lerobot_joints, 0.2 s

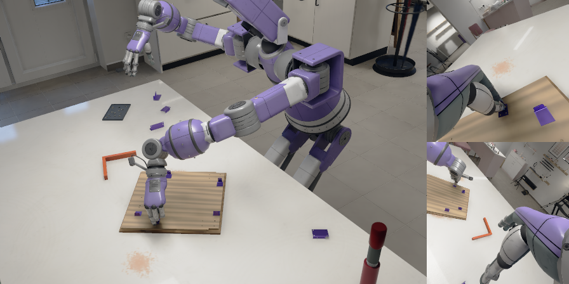R joints 114 78 -49 109 96 -85 7, 472 -328 316, 0 0 -100, 91 42 0, 96, tips 15 -12 123, 21 106 124, 4 106 125, -13 107 122. L joints 117 9 -112 46 61 -78 107, 705 170 32, 4 6 -100, -52 -85 -7, 0, tips 15 -41 124, 16 -53 126, 6 -44 66, -10 -42 59. Torso joints 344. Base. Camera 1055 1163 983, -42 -72 -55, -84 54 -6
{"right_j1.pos": 114.0, "right_j2.pos": 78.5, "right_j3.pos": -48.6, "right_j4.pos": 109.2, "right_j5.pos": 95.7, "right_j6.pos": -85.2, "right_j7.pos": 6.8, "right_grip.pos": 100, "right_thumb_x.pos": 15.0, "right_thumb_y.pos": -12.0, "right_thumb_z.pos": 123.1, "right_index_x.pos": 21.1, "right_index_y.pos": 105.7, "right_index_z.pos": 124.2, "right_middle_x.pos": 4.0, "right_middle_y.pos": 106.2, "right_middle_z.pos": 125.3, "right_ring_x.pos": -12.5, "right_ring_y.pos": 106.7, "right_ring_z.pos": 121.6, "left_j1.pos": 117.4, "left_j2.pos": 9.0, "left_j3.pos": -112.3, "left_j4.pos": 46.2, "left_j5.pos": 60.7, "left_j6.pos": -77.6, "left_j7.pos": 106.8, "left_grip.pos": 0, "left_thumb_x.pos": 14.7, "left_thumb_y.pos": -41.2, "left_thumb_z.pos": 124.4, "left_index_x.pos": 16.4, "left_index_y.pos": -52.6, "left_index_z.pos": 125.9, "left_middle_x.pos": 6.5, "left_middle_y.pos": -43.7, "left_middle_z.pos": 66.1, "left_ring_x.pos": -9.8, "left_ring_y.pos": -41.6, "left_ring_z.pos": 59.0, "t1.pos": 344.0, "forward.pos": 0.0, "left.pos": 0.0, "turn_left.pos": 0.0}

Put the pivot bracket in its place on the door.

{"right_j1.pos": 114.0, "right_j2.pos": 78.5, "right_j3.pos": -48.6, "right_j4.pos": 109.2, "right_j5.pos": 95.7, "right_j6.pos": -85.2, "right_j7.pos": 6.9, "right_grip.pos": 100, "right_thumb_x.pos": 14.9, "right_thumb_y.pos": -11.9, "right_thumb_z.pos": 123.1, "right_index_x.pos": 21.1, "right_index_y.pos": 105.6, "right_index_z.pos": 124.2, "right_middle_x.pos": 3.9, "right_middle_y.pos": 106.2, "right_middle_z.pos": 125.3, "right_ring_x.pos": -12.6, "right_ring_y.pos": 106.7, "right_ring_z.pos": 121.6, "left_j1.pos": 117.6, "left_j2.pos": 9.6, "left_j3.pos": -112.4, "left_j4.pos": 47.5, "left_j5.pos": 60.5, "left_j6.pos": -78.0, "left_j7.pos": 107.5, "left_grip.pos": 0, "left_thumb_x.pos": 16.9, "left_thumb_y.pos": -48.0, "left_thumb_z.pos": 122.7, "left_index_x.pos": 17.4, "left_index_y.pos": -45.9, "left_index_z.pos": 123.8, "left_middle_x.pos": 6.5, "left_middle_y.pos": -43.7, "left_middle_z.pos": 66.0, "left_ring_x.pos": -9.8, "left_ring_y.pos": -41.6, "left_ring_z.pos": 59.0, "t1.pos": 344.0, "forward.pos": -0.1, "left.pos": -0.1, "turn_left.pos": 0.0}
